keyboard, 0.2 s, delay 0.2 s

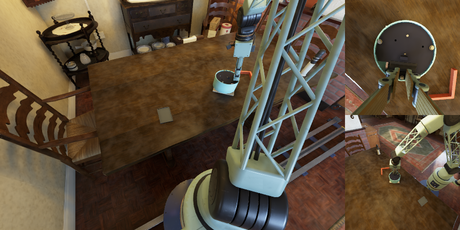R 420 560 759, 18 98 -3, 33 -3 94, 19. Base. Camera 670, 0 79 61, 100 0 0

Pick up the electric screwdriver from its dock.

> z7
